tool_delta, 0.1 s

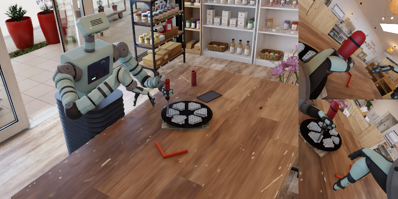R -82 790 1396, 1 100 0, 100 -1 -3, 81, tips 13 -11 103, 18 87 105, 3 89 105. L 23 815 1522, -45 0 -89, -89 -9 45, 0, tips 29 -53 87, 17 -30 58, 4 -30 57. Base. Camera 1007, -3 48 88, 100 7 0

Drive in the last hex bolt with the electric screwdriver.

R500500500t500500500i500501499m500500500 L498501500500500500500t499498499i501492489m500492490 B500500500
